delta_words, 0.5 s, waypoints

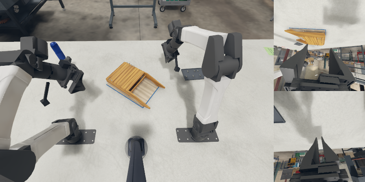R 196 561 592, -13 90 42, -95 0 -30, 14. L -263 452 332, 47 75 46, -67 -3 74, 70. Camera 1392, 0 84 55, 100 0 0

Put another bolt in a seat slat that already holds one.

R right 170 down 20 near 61 tipnear 23 cw 15 tipright 3 L right 0 tipaway 0
